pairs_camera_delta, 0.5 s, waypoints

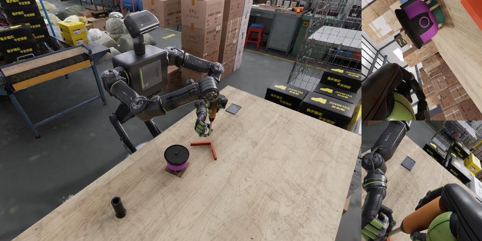R 159 -44 970, -1 75 66, 63 -51 58, 28, tips 14 26 124, 24 70 126, 6 67 125, -10 43 56, -22 42 51. L 157 79 1069, 61 61 -51, 79 -38 48, 0, tips 18 -39 107, 20 -51 109, 7 -44 64, -10 -42 57, -22 -41 52. Base. Camera 884, -1 -77 -64

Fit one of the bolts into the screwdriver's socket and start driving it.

R: position x=-1 y=+0 z=-1 rotation rx=-0.1 ry=+12.3 rz=+10.0 grip=-15 thumb thumb_x=+2 thumb_y=+21 thumb_z=-7 index index_x=-1 index_y=-11 index_z=-3 middle middle_x=+1 middle_y=-9 middle_z=-3 ring ring_x=+0 ring_y=+0 ring_z=+0 little little_x=+1 little_y=-1 little_z=+1 | L: position x=+0 y=+0 z=+0 thumb thumb_x=+0 thumb_y=-5 thumb_z=-2 index index_x=+1 index_y=+4 index_z=-3 middle middle_x=+0 middle_y=+0 middle_z=+0 ring ring_x=+0 ring_y=+0 ring_z=+0 little little_x=+1 little_y=+1 little_z=+0 | base forward=+0 left=+0 turn_left=+0.0
